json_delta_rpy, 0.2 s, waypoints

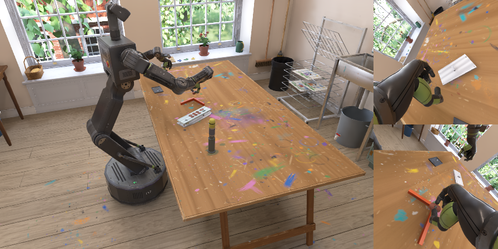R 503 -146 88, -9 2 -100, -18 98 3, 7, tips 18 31 107, 18 60 108, 7 45 62, -11 43 56, -22 42 51. L 500 280 123, 0 0 -100, -89 -46 0, 17, tips 17 -24 106, 17 -69 107, 7 -44 74, -10 -40 66, -21 -39 60. Base. Camera -432 -1685 980, 41 73 -55, 86 -51 -3

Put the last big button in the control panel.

{"right": {"position": {"x": -2.9, "y": -14.3, "z": 0.9}, "rotation": {"roll": 0.1, "pitch": -0.3, "yaw": 0.2}, "grip": 0.00, "thumb": {"thumb_x": -0.1, "thumb_y": 11.1, "thumb_z": -5.4}, "index": {"index_x": 2.2, "index_y": -11.6, "index_z": -6.2}, "middle": {"middle_x": 0.0, "middle_y": 0.0, "middle_z": -0.1}, "ring": {"ring_x": -0.2, "ring_y": 0.2, "ring_z": -0.2}, "little": {"little_x": 0.4, "little_y": 0.0, "little_z": 0.4}}, "left": {"position": {"x": 0.0, "y": 0.3, "z": -0.1}, "thumb": {"thumb_x": -0.3, "thumb_y": 0.4, "thumb_z": 0.1}, "index": {"index_x": -0.2, "index_y": 0.0, "index_z": -0.1}, "middle": {"middle_x": 0.0, "middle_y": -0.1, "middle_z": -0.7}, "ring": {"ring_x": 0.0, "ring_y": 0.1, "ring_z": 0.1}, "little": {"little_x": -0.2, "little_y": 0.0, "little_z": -0.5}}, "base": {"forward": 0.1, "left": -0.1, "turn_left": 0.0}}
